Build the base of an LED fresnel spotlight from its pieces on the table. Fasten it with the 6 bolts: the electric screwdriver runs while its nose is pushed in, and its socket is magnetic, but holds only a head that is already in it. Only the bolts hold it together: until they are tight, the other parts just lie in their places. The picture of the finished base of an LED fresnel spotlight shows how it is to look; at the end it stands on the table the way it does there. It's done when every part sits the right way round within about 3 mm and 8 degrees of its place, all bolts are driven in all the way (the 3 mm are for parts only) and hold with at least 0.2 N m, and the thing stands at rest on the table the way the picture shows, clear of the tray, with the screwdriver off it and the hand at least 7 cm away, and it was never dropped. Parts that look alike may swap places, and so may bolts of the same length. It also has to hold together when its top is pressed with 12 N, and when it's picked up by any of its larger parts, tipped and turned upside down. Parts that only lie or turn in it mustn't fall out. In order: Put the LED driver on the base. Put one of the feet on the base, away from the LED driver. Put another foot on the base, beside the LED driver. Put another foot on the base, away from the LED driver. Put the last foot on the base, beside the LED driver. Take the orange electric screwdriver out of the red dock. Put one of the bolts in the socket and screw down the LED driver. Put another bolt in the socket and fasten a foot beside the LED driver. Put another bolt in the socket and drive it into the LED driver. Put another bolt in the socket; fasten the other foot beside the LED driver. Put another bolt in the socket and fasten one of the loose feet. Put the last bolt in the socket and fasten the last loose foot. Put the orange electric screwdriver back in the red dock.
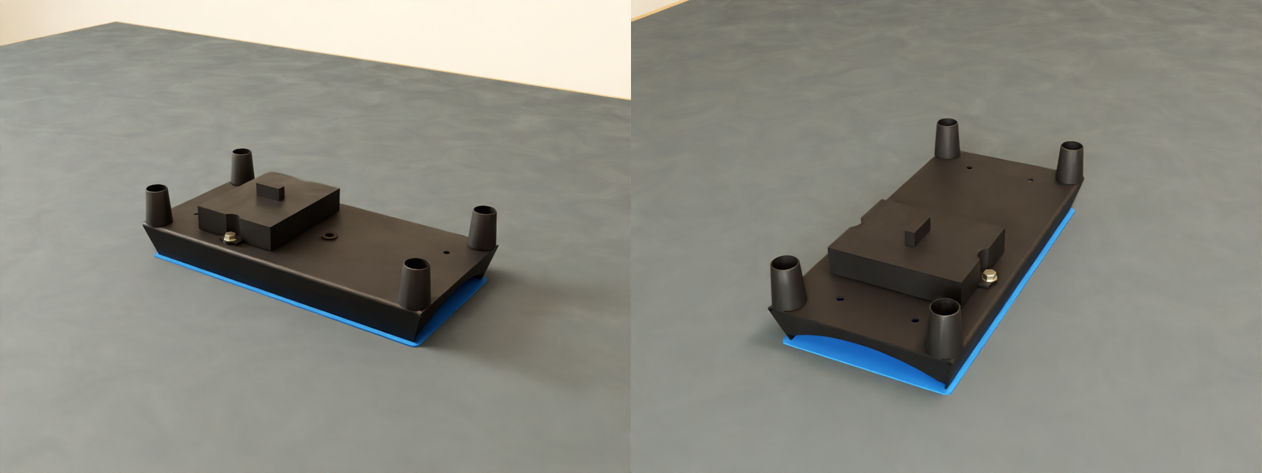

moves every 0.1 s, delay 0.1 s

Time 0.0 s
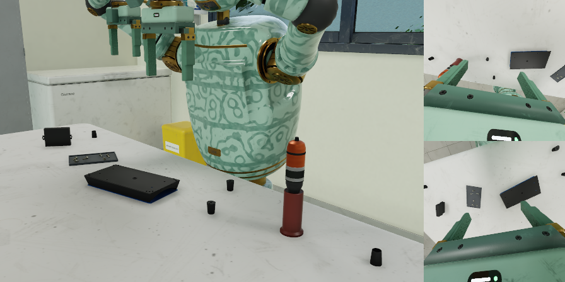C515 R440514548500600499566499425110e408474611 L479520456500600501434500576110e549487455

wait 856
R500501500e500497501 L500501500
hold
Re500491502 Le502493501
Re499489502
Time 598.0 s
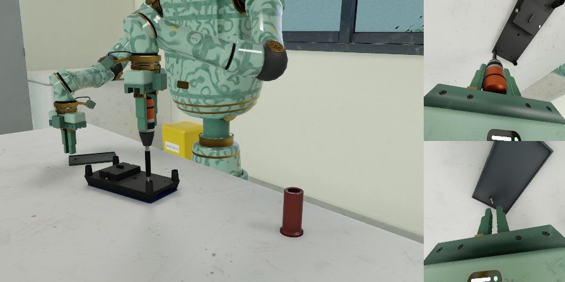C515 R391590561500600501587500451011e409529630 L465552481500600499533501594036e534514494

L501504501
L500505501
L500505500
L500504500
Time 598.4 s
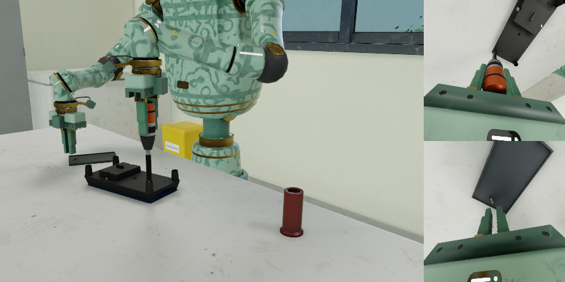C515 R391590561500600501587500451011e409529630 L465554481500600499533501594036e534516495

L500504500
L501504500
L501503501
L501503501
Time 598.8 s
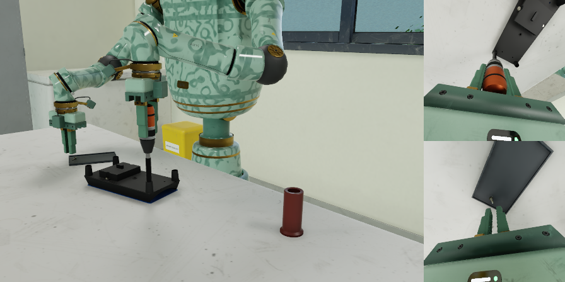C515 R391590561500600501587500451011e409529630 L465556481500600499533501594036e534517495

L501503500
L501503500
L501503501
L500503501
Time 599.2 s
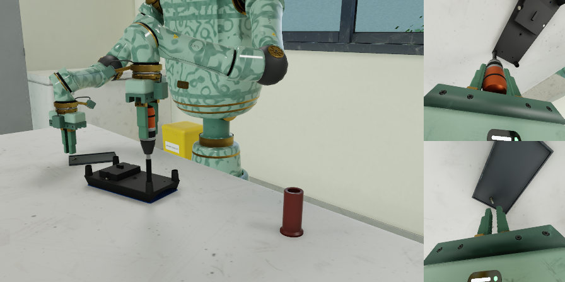C515 R391590561500600501587500451011e409529630 L465557481500600499534501594036e534517496

hold
hold
L501499500
hold
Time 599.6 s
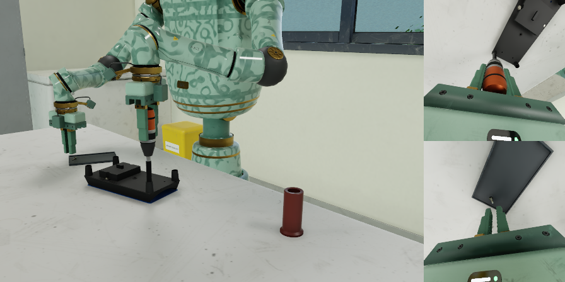C515 R391590561500600501587500451011e409529630 L465558481500600499533501594036e534518496

hold
L500499500
hold
L500499500
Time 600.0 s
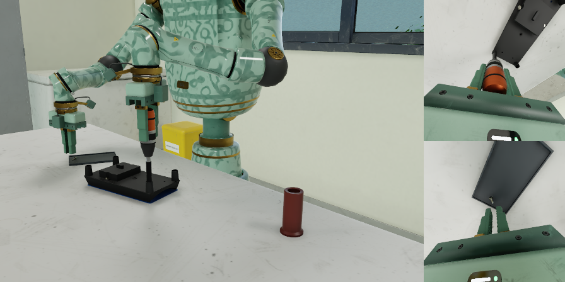C515 R391590561500600501587500451011e409529630 L465558481500600500533500594036e534518496

hold
hold
hold
hold
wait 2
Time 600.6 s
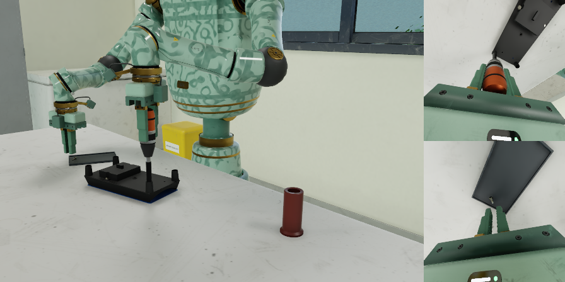C515 R391590561500600501587500451011e409529630 L465558481500600500533500594036e534518496

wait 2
L500500501
hold
L501501501
L501501500
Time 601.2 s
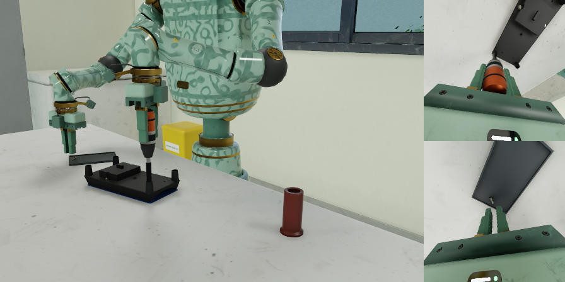C515 R391590561500600501587500451011e409529630 L465558481500600499533501594036e534518496

L501502500
hold
L501502501
L500503500
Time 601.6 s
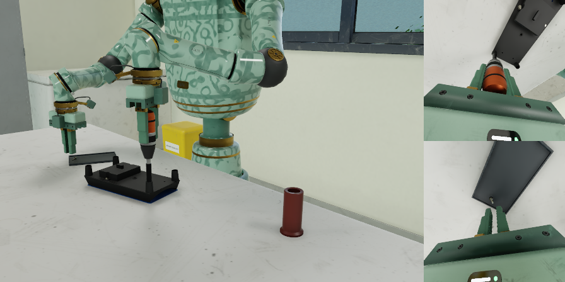C515 R391590561500600501587500451011e409529630 L465559481499600500533501594036e534519497

L500504500
hold
L501504501
hold
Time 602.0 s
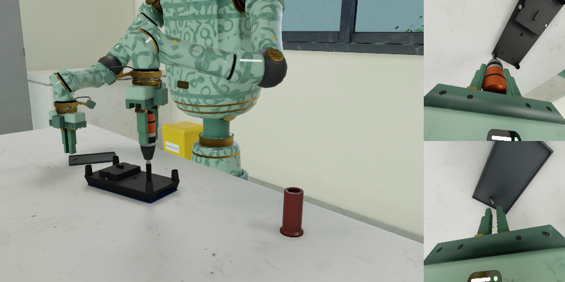C515 R391590561500600501587500451011e409529630 L465560481500600500533500594036e534519497

hold
L500503500
hold
L501503500
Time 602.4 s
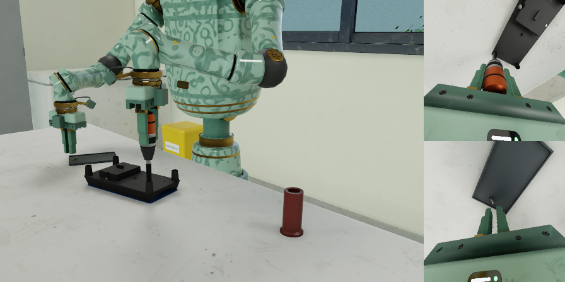C515 R391590561500600501587500451011e409529630 L465560481500600500533501594036e534519497

L501503500
hold
hold
L500504500
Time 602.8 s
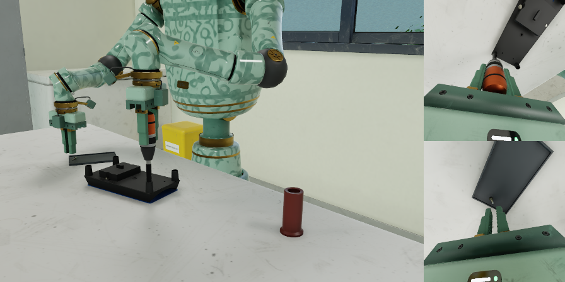C515 R391590561500600501587500451011e409529630 L465560481499600500533500594036e534519497

hold
hold
hold
L501503501
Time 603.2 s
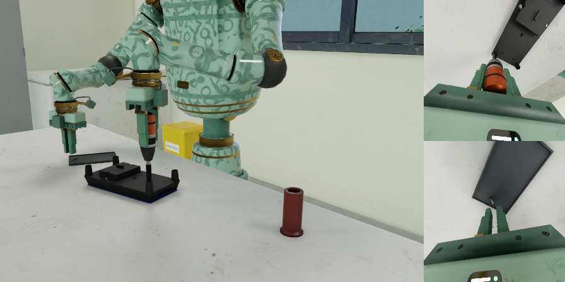C515 R391590561500600501587500451011e409529630 L465560481500600500533500594036e534519497

hold
hold
hold
L501504500
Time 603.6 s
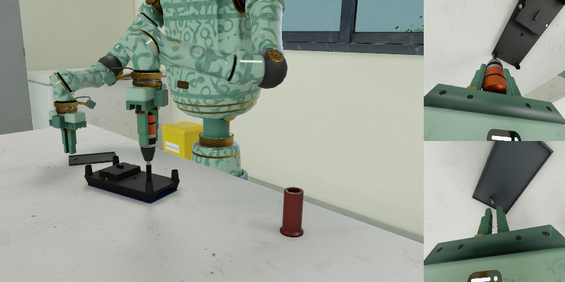C515 R391590561500600501587500451011e409529630 L465560481499600499533501594036e534519497

hold
hold
hold
hold
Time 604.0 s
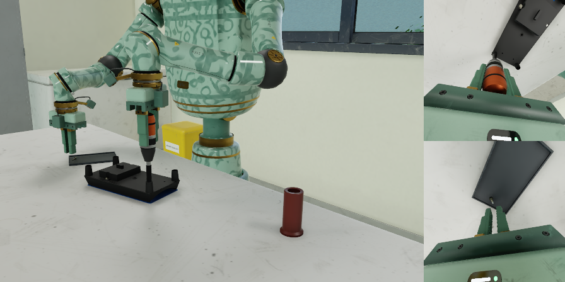C515 R391590561500600501587500451011e409529630 L465561481499600500533501594036e534520497

hold
L501504500
hold
hold
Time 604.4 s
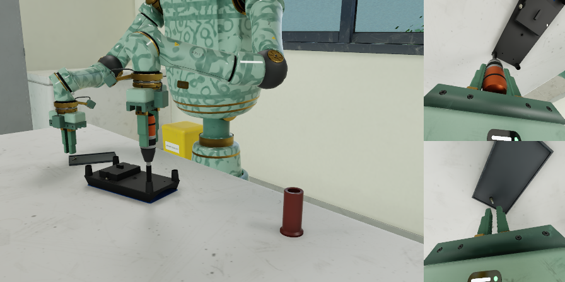C515 R391590561500600501587500451011e409529630 L465561481499600500533501594036e535520498

hold
hold
hold
hold
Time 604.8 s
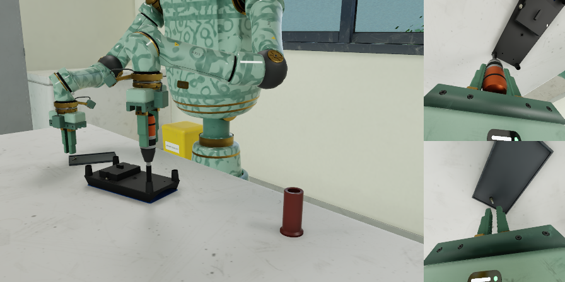C515 R391590561500600501587500451011e409529630 L465561481499600500533501594036e534520498

hold
hold
hold
hold
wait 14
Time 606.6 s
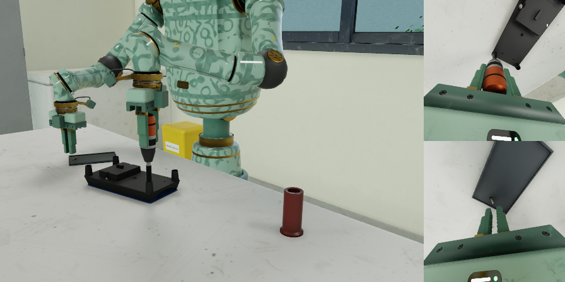C515 R391590561500600501587500451011e409529630 L465561481499600500533501594036e534520498

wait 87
R500500500500499500497
R501501501500497500500 L501500500
R502504503500496500500 L501496501
R502507505500495500500 L500491501
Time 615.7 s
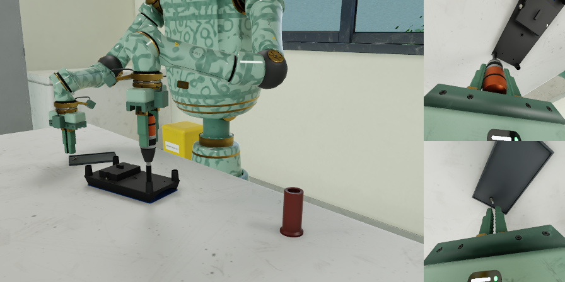C515 R391590561500600501588500453006e409529630 L465561481499600500533501594036e534519497

R501508505500495500500 L500486501
R501509504 L501480500
R501509503 L501481500e499492494
R502506502500499500500 L500486500
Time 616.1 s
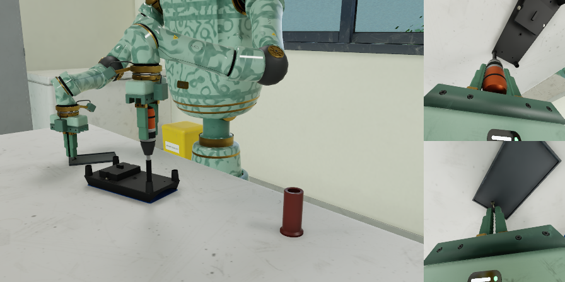C515 R392593562500600501591500459006e410530631 L465556481500600499533501594036e535516495

R503502503 L499490500
R503500504
R504500505 L500497501
R504500505
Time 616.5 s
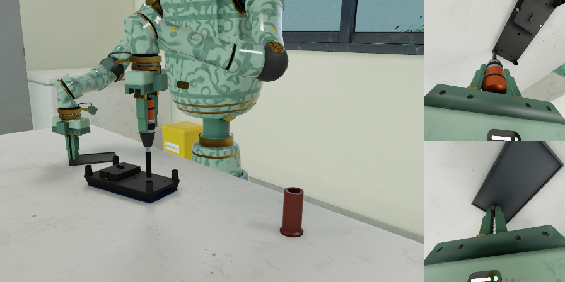C515 R393595563500600501591500459006e410531633 L465552481500600499533501594036e534515494

R504500505
R504499504
R503499503
R501497500
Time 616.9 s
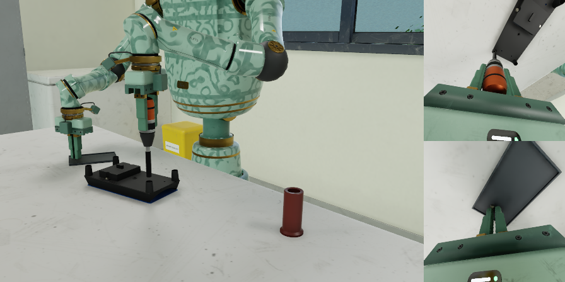C515 R394595565500600501591500459006e411532635 L465552481500600499533501594036e534515494

R500495498
R499495496
R499496497499500500504
hold
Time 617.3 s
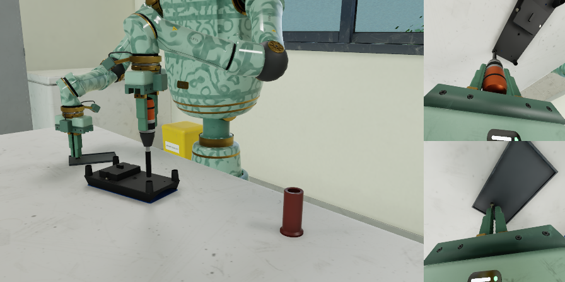C515 R394594565500600501591500459006e410532634 L465552481500600499533501594036e534515494

R500499500
R500500500
hold
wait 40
R500500501500502500500
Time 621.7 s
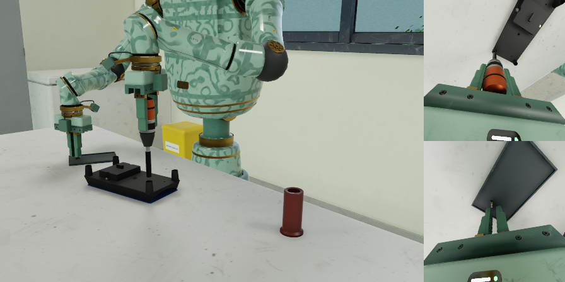C515 R394593564500600500591500459010e410531634 L465552481500600499533501594036e534515494

R500500502500507500500
R499501503500513500500
R499503504500517500500
R499506504500516500500
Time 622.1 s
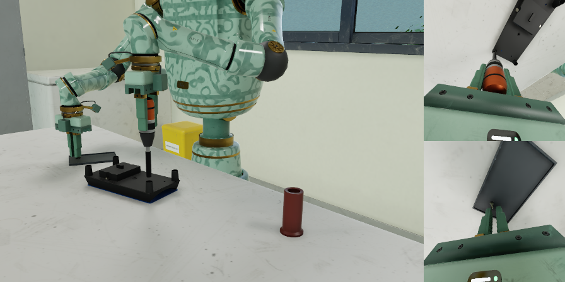C515 R394594565500600500585500448010e411532635 L465552481500600499533501594036e534515494

R499506503500510500500
R500505501
R500503500
R500502500
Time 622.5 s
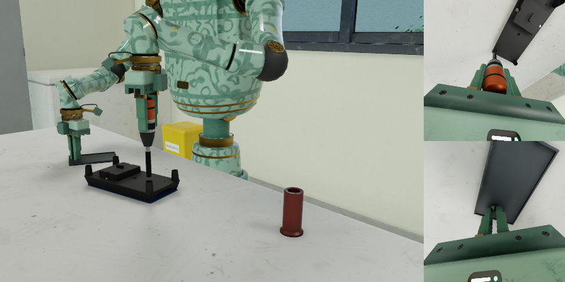C515 R393596566500600500578500438010e412533635 L465552481500600499533501594036e534515494

hold
hold
R500500501500500500490
hold
hold
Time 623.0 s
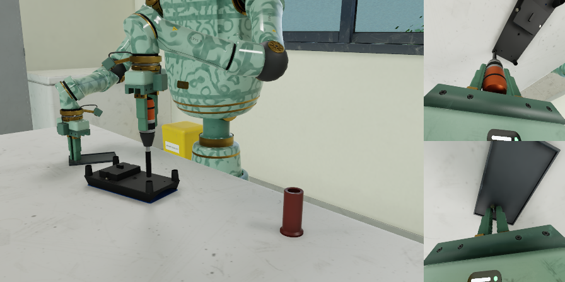C515 R393596566500600500578500438002e412533635 L465552481500600499533501594036e534515494

hold
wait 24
L500498502
R501497500 L498497507
R501493500500501500500 L495495514
